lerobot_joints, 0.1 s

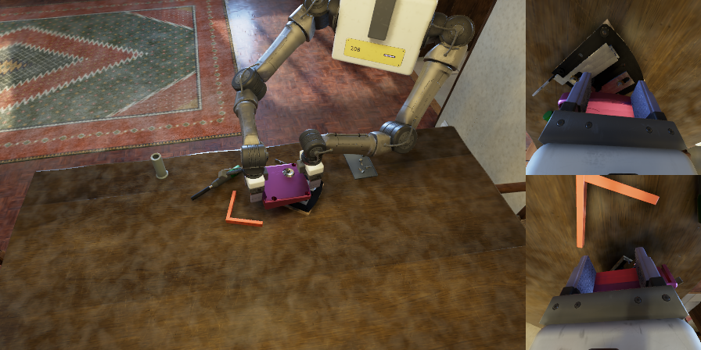R joints 59 27 -63 65 -121 88 81, 640 -236 110, 2 -3 -100, -76 -64 0, 64. L joints 43 -7 -51 73 29 -109 4, 503 -73 104, -3 5 -100, 76 65 0, 64. Torso joints 615. Base. Camera 1300 100 1095, -58 -26 -77, -40 92 -1
{"right_j1.pos": 59.2, "right_j2.pos": 26.9, "right_j3.pos": -62.7, "right_j4.pos": 64.7, "right_j5.pos": -121.3, "right_j6.pos": 88.3, "right_j7.pos": 81.4, "right_grip.pos": 68, "left_j1.pos": 42.8, "left_j2.pos": -6.7, "left_j3.pos": -50.8, "left_j4.pos": 73.5, "left_j5.pos": 29.5, "left_j6.pos": -109.0, "left_j7.pos": 3.6, "left_grip.pos": 68, "t1.pos": 614.5, "forward.pos": 0.0, "left.pos": 0.0, "turn_left.pos": 0.0}

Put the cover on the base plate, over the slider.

{"right_j1.pos": 58.8, "right_j2.pos": 26.5, "right_j3.pos": -62.8, "right_j4.pos": 65.7, "right_j5.pos": -120.8, "right_j6.pos": 88.7, "right_j7.pos": 81.8, "right_grip.pos": 68, "left_j1.pos": 43.3, "left_j2.pos": -7.1, "left_j3.pos": -50.4, "left_j4.pos": 73.4, "left_j5.pos": 29.3, "left_j6.pos": -107.9, "left_j7.pos": 3.8, "left_grip.pos": 68, "t1.pos": 614.7, "forward.pos": -3.4, "left.pos": -2.9, "turn_left.pos": 0.2}
